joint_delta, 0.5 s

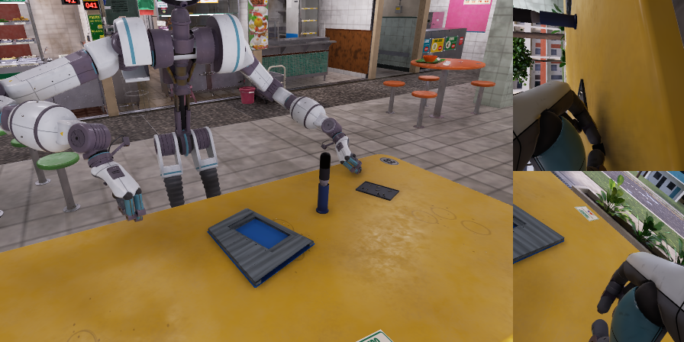R joints 52 73 -51 120 54 -50 29, 602 -334 930, 0 0 -100, 94 34 0, 2, tips 25 42 133, 27 75 135, 9 54 93. L joints -31 39 32 104 88 -18 -105, 390 691 771, 54 56 -63, -72 69 -1, 1, tips 23 -41 133, 27 -71 136, 9 -56 79. Torso joints 520. Base. Camera 1529 -368 1458, -83 38 -42, 43 90 -3

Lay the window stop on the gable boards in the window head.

R500500500500500500500499t500501500i500499500m500500500 L497496499503498501501499t502495499i501505498m500500500 B500500500
